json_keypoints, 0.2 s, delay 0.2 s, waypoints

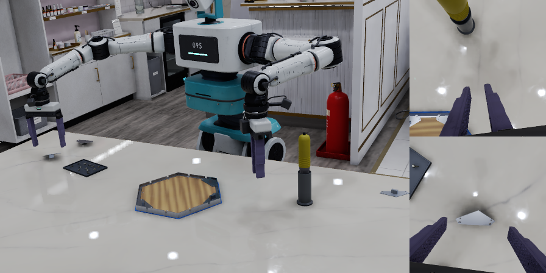R 575 -448 59, 0 0 -100, 50 -87 0, 112. L 430 502 128, 0 0 -100, 58 81 0, 26. Base. Camera 1464 1359 721, -66 -68 -34, -70 71 -7
{"right": {"points": [574.8, -448.3, 179.5, 541.5, -391.1, 59.5, 607.8, -505.4, 59.5]}, "left": {"points": [429.5, 502.1, 248.3, 443.3, 521.0, 128.4, 416.7, 483.7, 128.2]}, "base": [0.0, 0.0, 0.000]}

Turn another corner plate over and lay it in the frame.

{"right": {"points": [574.7, -445.2, 175.5, 545.1, -394.4, 55.4, 604.3, -496.5, 55.6]}, "left": {"points": [430.7, 502.1, 247.8, 443.5, 521.3, 127.8, 417.5, 483.7, 127.8]}, "base": [-0.7, 0.0, 0.000]}
